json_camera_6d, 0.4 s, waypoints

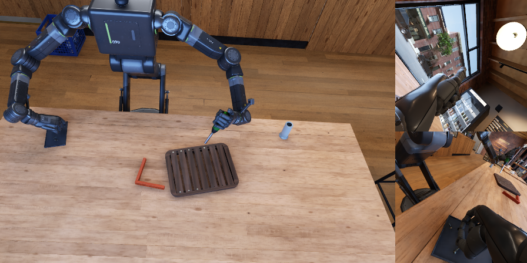R -693 -18 1361, -8 43 90, 99 -8 13, 0, tips 18 41 106, 20 54 107, 6 45 63, -10 43 56, -22 42 51. L 66 -92 1161, -85 -38 -36, -8 -58 81, 0, tips 65 -95 79, 22 -35 69, 5 -32 66, -11 -28 60, -28 -39 73. Base. Camera 1881, 6 -61 -79
{"right": {"position": [-0.693, -0.018, 1.361], "rotation": [-0.127, -0.899, 0.418, 0.989, -0.079, 0.128], "gripper": 0.000, "thumb": [0.018, 0.041, 0.106], "index": [0.020, 0.054, 0.107], "middle": [0.006, 0.045, 0.063], "ring": [-0.010, 0.043, 0.056], "little": [-0.022, 0.042, 0.051]}, "left": {"position": [0.066, -0.092, 1.161], "rotation": [0.521, -0.716, -0.465, -0.082, -0.584, 0.807], "gripper": 0.000, "thumb": [0.065, -0.095, 0.079], "index": [0.022, -0.035, 0.069], "middle": [0.005, -0.032, 0.066], "ring": [-0.011, -0.028, 0.060], "little": [-0.028, -0.039, 0.073]}, "base": [0.000, 0.000, 0.000]}

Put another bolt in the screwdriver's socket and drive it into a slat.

{"right": {"position": [-0.692, -0.030, 1.346], "rotation": [-0.123, -0.901, 0.415, 0.989, -0.078, 0.124], "gripper": 0.000, "thumb": [0.019, 0.046, 0.103], "index": [0.020, 0.049, 0.104], "middle": [0.006, 0.045, 0.063], "ring": [-0.010, 0.043, 0.056], "little": [-0.022, 0.042, 0.052]}, "left": {"position": [0.051, -0.101, 1.154], "rotation": [0.526, -0.715, -0.460, -0.057, -0.570, 0.819], "gripper": 0.000, "thumb": [0.064, -0.095, 0.079], "index": [0.022, -0.037, 0.063], "middle": [0.005, -0.035, 0.060], "ring": [-0.012, -0.030, 0.057], "little": [-0.028, -0.039, 0.070]}, "base": [0.000, 0.000, 0.000]}
